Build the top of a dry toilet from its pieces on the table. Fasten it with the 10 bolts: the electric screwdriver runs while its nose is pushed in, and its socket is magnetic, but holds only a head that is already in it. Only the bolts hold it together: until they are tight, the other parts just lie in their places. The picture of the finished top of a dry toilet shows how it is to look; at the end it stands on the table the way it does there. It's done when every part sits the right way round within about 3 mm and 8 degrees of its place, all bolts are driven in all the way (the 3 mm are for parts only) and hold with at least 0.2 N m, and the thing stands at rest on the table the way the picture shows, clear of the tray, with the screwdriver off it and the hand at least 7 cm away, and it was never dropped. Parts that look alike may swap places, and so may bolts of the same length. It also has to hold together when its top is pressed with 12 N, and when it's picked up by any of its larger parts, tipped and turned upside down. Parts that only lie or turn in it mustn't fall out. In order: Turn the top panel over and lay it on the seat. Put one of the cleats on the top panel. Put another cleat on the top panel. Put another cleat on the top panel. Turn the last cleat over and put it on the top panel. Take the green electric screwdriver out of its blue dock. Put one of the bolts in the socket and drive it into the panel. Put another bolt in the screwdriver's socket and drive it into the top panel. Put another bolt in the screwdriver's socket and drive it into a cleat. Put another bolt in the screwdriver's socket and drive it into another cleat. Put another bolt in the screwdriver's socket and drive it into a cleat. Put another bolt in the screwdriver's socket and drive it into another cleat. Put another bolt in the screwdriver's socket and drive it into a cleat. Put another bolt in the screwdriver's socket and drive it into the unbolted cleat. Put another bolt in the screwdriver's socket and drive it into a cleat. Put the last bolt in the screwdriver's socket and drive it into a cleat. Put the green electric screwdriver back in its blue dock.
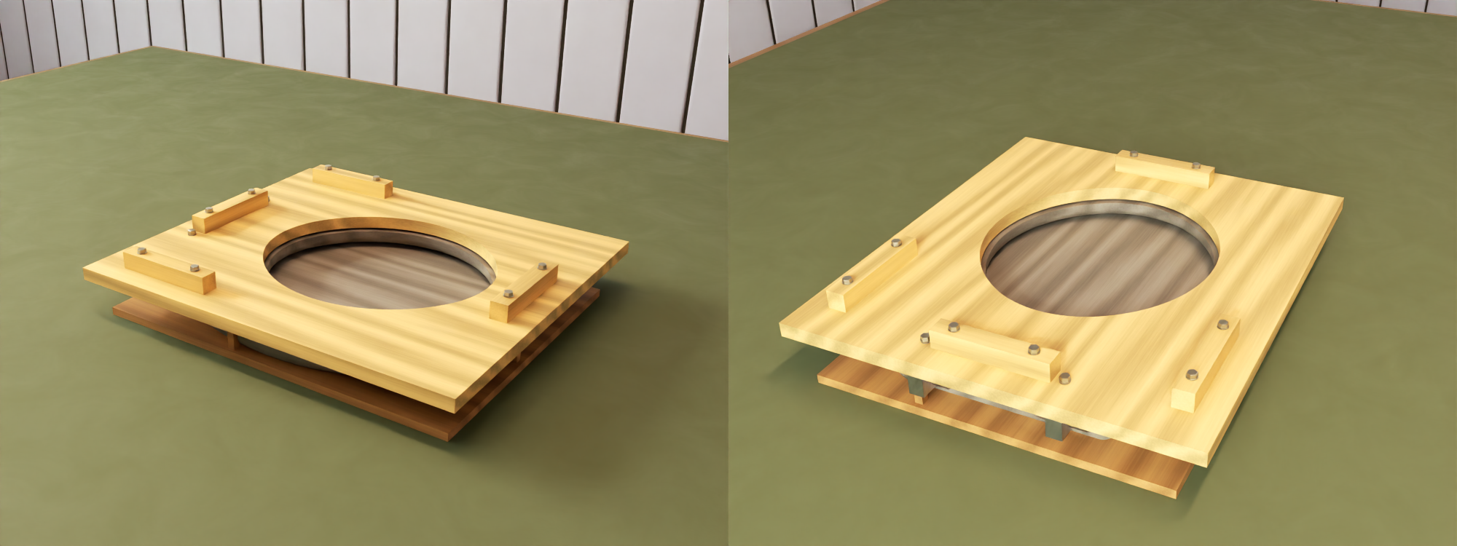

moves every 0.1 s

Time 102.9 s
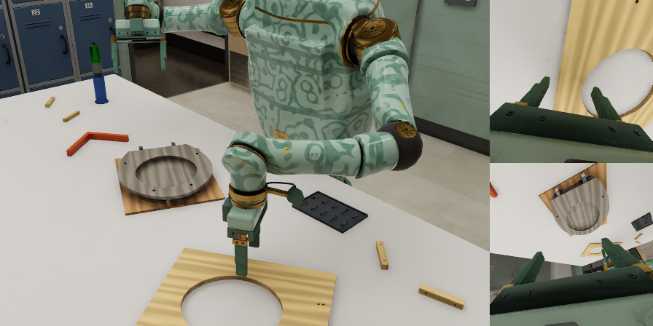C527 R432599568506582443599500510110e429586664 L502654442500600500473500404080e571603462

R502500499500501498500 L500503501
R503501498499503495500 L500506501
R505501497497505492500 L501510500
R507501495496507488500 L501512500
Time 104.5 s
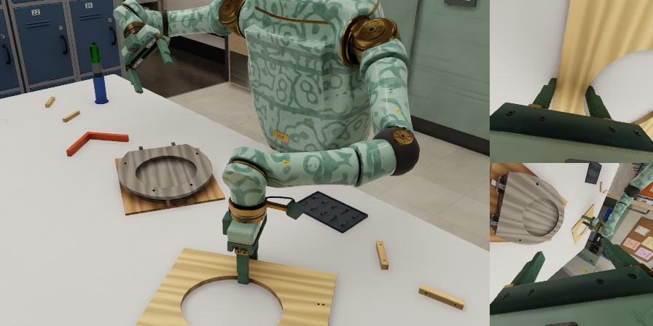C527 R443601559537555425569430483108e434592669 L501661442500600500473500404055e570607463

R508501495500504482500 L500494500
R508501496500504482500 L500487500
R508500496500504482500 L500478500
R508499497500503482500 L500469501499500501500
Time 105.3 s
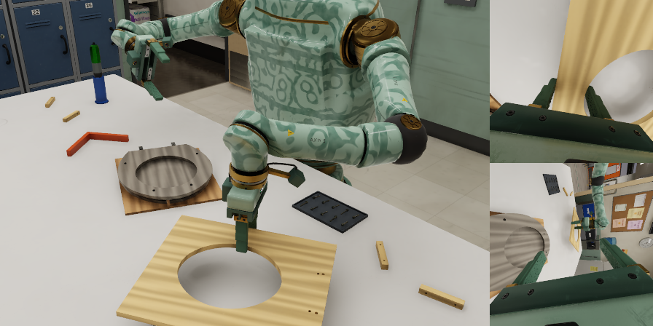C527 R449602555553532421522405477103e435598668 L500643446496600505473504404055e572598460

R507499497502501482500 L488464535510501509500
R507499498502500482500 L485464541512501511500
R507499498502500482500 L485463543512501512500e504497500
R507499498502499482500e504517494 L485463543512501512500
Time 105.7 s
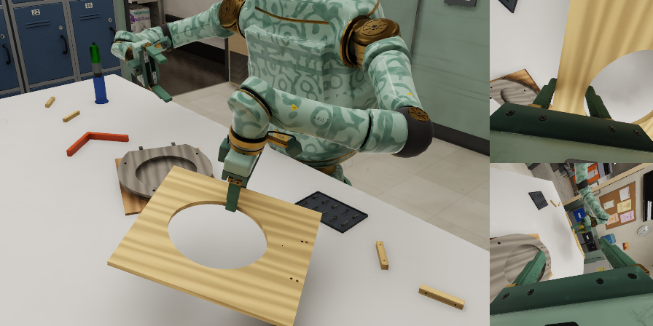C527 R451601554559519422496404474103e436602667 L495628462482596522471516406055e573595459

R507499498503498482500e506522492 L486463543512501513500
R506499497503498482500e506523491 L486463542512500513500
R507498496503498483500e507522491 L486463542512500513500
R510499494503498486500e507523489 L487464543513501512500
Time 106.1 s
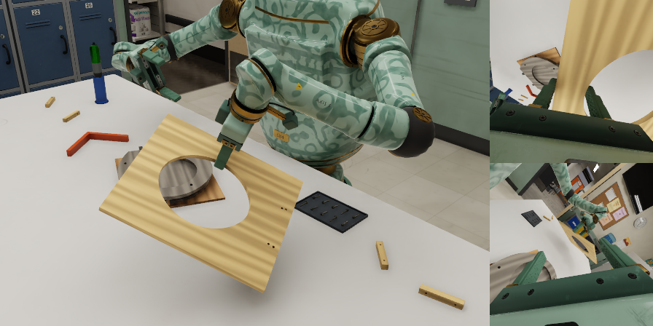C527 R454601552564506424472409469103e438611663 L489614479466586538467527410055e574595459

R513499490502499489500e506523486 L487464544513501513500
R516500486501499493500e506523483 L487464544513501513500
R517499483e504520481 L487464544513501514500
R514499484 L488464544514501514500
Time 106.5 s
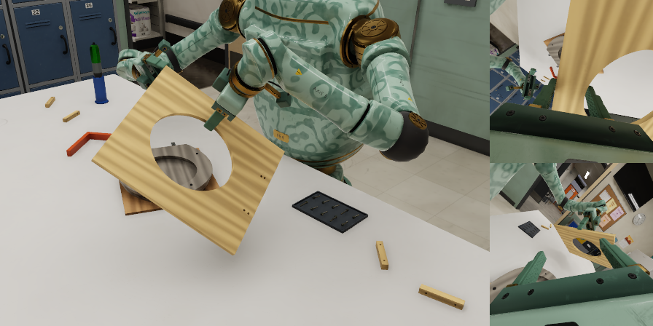C527 R459601547566500425463413467103e440620656 L484600497453570554460538417055e571598460

R511500489500500500500 L489465543514501514500
R506499494 L489465542513500514500
R503500498 L489465542513500514500
L490465542514500514500
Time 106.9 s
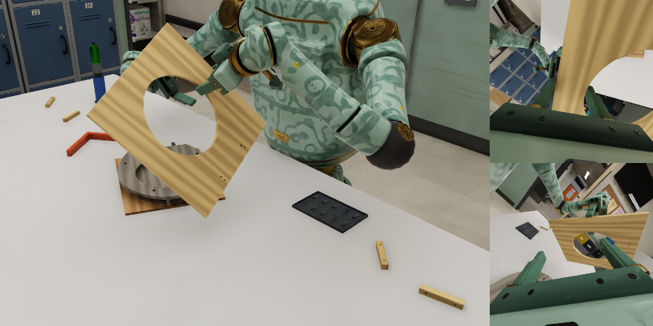C527 R462601543566500425463413467103e440621653 L479586514442548566452546425055e566603462

L490464541514501514500
L491464540514501514500
L492463539514500514500e473519517
L493464536513500514500
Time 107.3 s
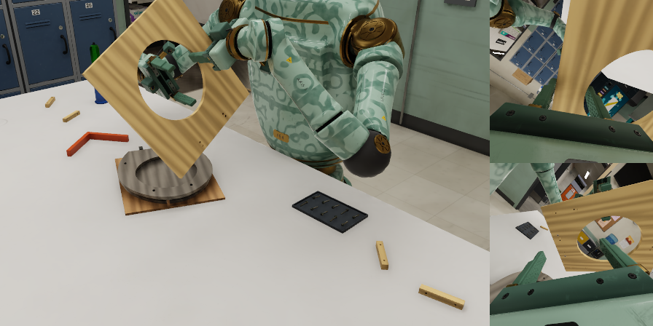C527 R462601543566500425463413467103e440621653 L475572531436522574443551435055e557611468

L494467532512500513500
L496474526510500510500
R501499500 L498482519507500507500
L499488511504500505500
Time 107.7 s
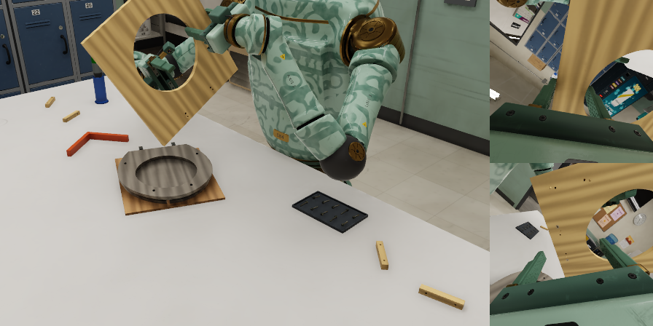C527 R462601543566500425463413467103e440621653 L473562541434502575436551443055e548615474

hold
L501497502
hold
hold
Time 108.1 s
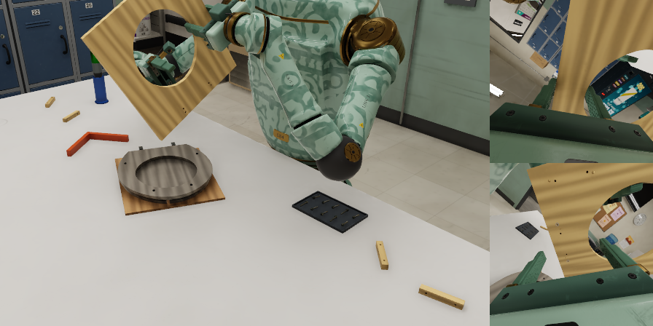C527 R462601543566500425463413467103e440621653 L473560543434500575435551443055e547616475

hold
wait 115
R502500499
R504500497
R507499494
